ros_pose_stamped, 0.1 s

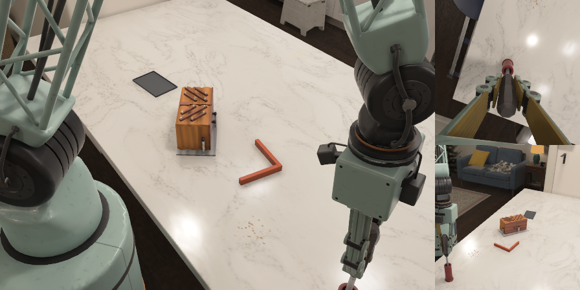R 82 -548 214, -2 -8 -100, 92 -38 1, 28. Base. Camera -384 -426 822, 73 20 -65, 26 -97 0
pose: {position: {x: 0.0825, y: -0.5481, z: 0.2140}, orientation: {x: 0.831, y: 0.555, z: -0.033, w: 0.028}}
gripper: {position: 0.0282}
base: {forward: 0.0000, left: 0.0000, turn_left: 0.000}

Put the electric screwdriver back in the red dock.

pose: {position: {x: 0.0830, y: -0.5469, z: 0.1865}, orientation: {x: 0.831, y: 0.555, z: -0.033, w: 0.029}}
gripper: {position: 0.0002}
base: {forward: -0.0001, left: -0.0001, turn_left: 0.000}
